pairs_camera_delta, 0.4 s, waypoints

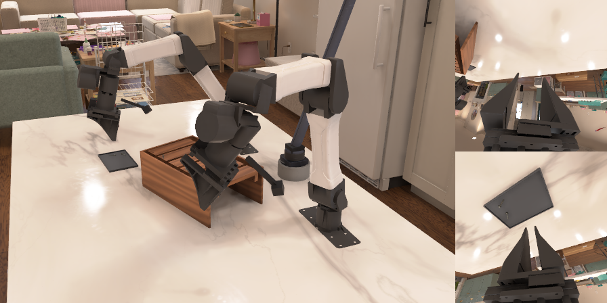R -368 -47 1602, -23 93 27, 19 32 -93, 14. L -37 98 1002, -56 66 49, -33 37 -87, 45. Camera 1443, 0 -92 -40

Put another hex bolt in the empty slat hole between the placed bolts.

R: position x=-16 y=+23 z=+67 rotation rx=+3.3 ry=+16.8 rz=+8.3 | L: position x=+0 y=+0 z=+0
